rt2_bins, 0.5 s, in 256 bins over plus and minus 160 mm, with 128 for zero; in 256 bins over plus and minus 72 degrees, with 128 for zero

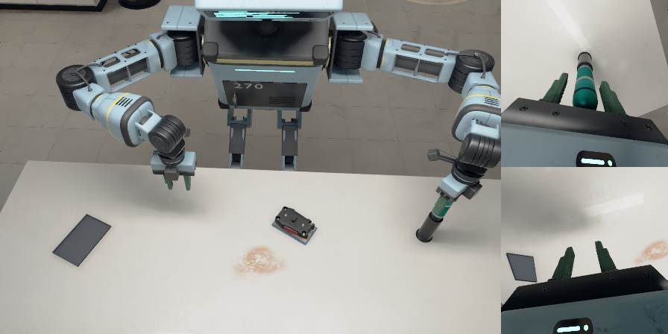R 450 -229 147, 0 0 -100, 1 100 0, 40. L 492 495 175, 0 0 -100, -64 77 0, 60. Base. Camera 1127 16 1073, -63 -4 -78, -6 100 0

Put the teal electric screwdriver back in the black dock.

0 128 128 128 128 128 128 162 127 128 171 128 128 128 116 128 128 128
